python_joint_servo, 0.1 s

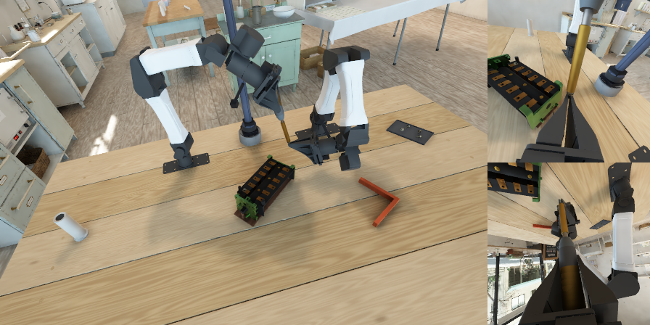R joints 67 -8 90 45 91 1, 211 58 276, 32 73 -60, -92 40 0, 30. L joints 8 15 129 71 23 51, 230 103 125, -35 -88 -31, -92 38 -3, 4. Camera 820 -148 682, -70 9 -70, 23 97 -11
right.servo_j([1.174, -0.131, 1.569, 0.780, 1.580, 0.009])
right.gripper.move(0.030)
left.servo_j([0.146, 0.265, 2.248, 1.241, 0.394, 0.890])
left.gripper.move(0.004)

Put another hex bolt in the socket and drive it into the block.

right.servo_j([1.174, -0.133, 1.565, 0.783, 1.580, 0.009])
right.gripper.move(0.025)
left.servo_j([0.146, 0.248, 2.250, 1.233, 0.394, 0.899])
left.gripper.move(0.002)
